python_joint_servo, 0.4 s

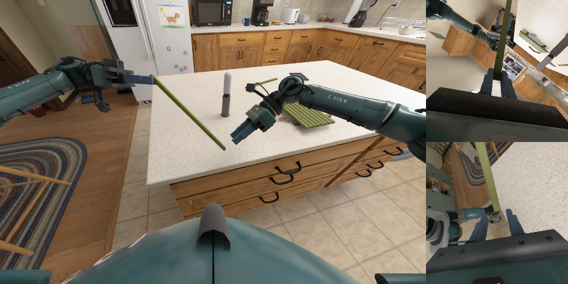R joints 84 44 -87 91 -47 69 -42, 450 -73 118, -26 72 -65, 92 -1 -38, 40. L joints 86 57 -83 79 -8 71 118, 516 177 275, -3 -100 -7, 92 -1 -39, 17. Torso joints 264. Base. Head 0 45. Camera 111 1 434, 71 0 -71, 0 -100 0
right.servo_j([1.474, 0.766, -1.518, 1.592, -0.824, 1.208, -0.733])
right.gripper.move(0.040)
left.servo_j([1.509, 0.986, -1.444, 1.372, -0.144, 1.232, 2.064])
left.gripper.move(0.017)
torso.move(0.264)
base.move(0.000, 0.000, 0.000)
head.move(0.001, 0.784)

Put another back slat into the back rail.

right.servo_j([1.473, 0.766, -1.517, 1.591, -0.824, 1.208, -0.734])
left.servo_j([1.508, 0.986, -1.444, 1.371, -0.142, 1.232, 2.064])
left.gripper.move(0.000)
base.move(0.019, -0.067, -0.010)
head.move(-0.001, 0.784)
